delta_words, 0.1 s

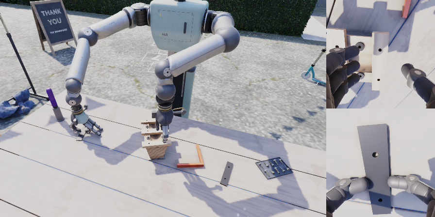R -439 803 799, 0 100 -1, 100 0 -4, 24, tips 0 -25 129, 23 97 134, 0 17 131, -23 100 132. L 20 627 623, 0 100 0, 13 0 -99, 59, tips 0 39 145, 23 -38 146, 0 -38 146, -23 -38 147. Base. Camera 807, 2 61 79, 100 -3 0

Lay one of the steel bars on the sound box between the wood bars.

R right 0 close 15t500505498i500502498m500493498r500500500 L right 5 up 3 near 1 open 1t500500500i500500500m500500500r500500500 B500500500
